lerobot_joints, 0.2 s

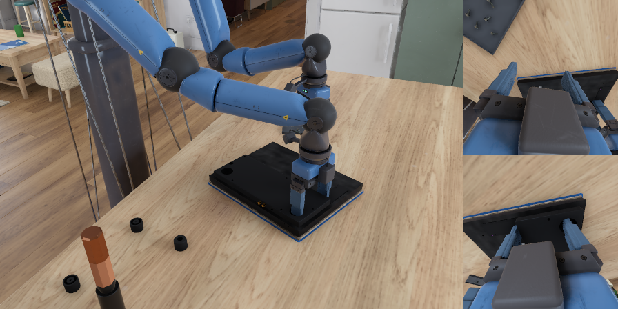R joints -17 40 44 0 -84 29, 627 -53 43, 0 0 -100, -21 -98 0, 86. L joints 0 10 100 0 -109 60, 494 217 91, 1 -1 -100, 86 -50 1, 94. Torso joints 691. Base. Camera 925 -759 638, -51 69 -52, 82 58 -4
{"right_j1.pos": -16.5, "right_j2.pos": 39.7, "right_j3.pos": 43.8, "right_j4.pos": 0.1, "right_j5.pos": -83.6, "right_j6.pos": 28.9, "right_grip.pos": 92, "left_j1.pos": 0.2, "left_j2.pos": 9.8, "left_j3.pos": 99.6, "left_j4.pos": -0.1, "left_j5.pos": -109.3, "left_j6.pos": 59.8, "left_grip.pos": 100, "t1.pos": 691.2, "forward.pos": 0.0, "left.pos": 0.0, "turn_left.pos": 0.0}

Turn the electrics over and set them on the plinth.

{"right_j1.pos": -16.5, "right_j2.pos": 39.5, "right_j3.pos": 43.8, "right_j4.pos": 0.2, "right_j5.pos": -83.5, "right_j6.pos": 28.9, "right_grip.pos": 49, "left_j1.pos": 0.2, "left_j2.pos": 9.8, "left_j3.pos": 99.7, "left_j4.pos": -0.1, "left_j5.pos": -109.3, "left_j6.pos": 59.8, "left_grip.pos": 100, "t1.pos": 691.1, "forward.pos": 0.0, "left.pos": 0.0, "turn_left.pos": 0.0}
